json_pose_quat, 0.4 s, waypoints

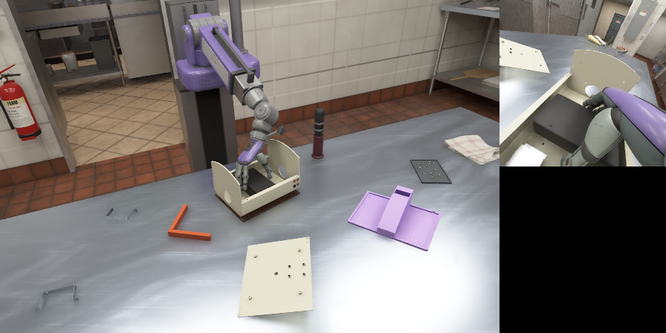R 654 -23 55, 32 8 -94, 25 -97 0, 92, tips 15 -6 122, 21 101 120, 4 102 123, -13 101 120, -28 99 100. Base. Camera 1545 -331 711, -80 26 -53, 34 94 -6
{"arm": {"position": [0.654, -0.023, 0.055], "rotation": [0.022, -0.978, -0.126, -0.166], "gripper": 0.092, "thumb": [0.015, -0.006, 0.122], "index": [0.021, 0.101, 0.120], "middle": [0.004, 0.102, 0.123], "ring": [-0.013, 0.101, 0.120], "little": [-0.028, 0.099, 0.100]}, "base": [0.000, 0.000, 0.000]}

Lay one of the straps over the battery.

{"arm": {"position": [0.640, -0.055, 0.175], "rotation": [0.024, -0.985, -0.096, -0.142], "thumb": [0.015, -0.005, 0.122], "ring": [-0.013, 0.102, 0.120], "little": [-0.028, 0.100, 0.100]}}
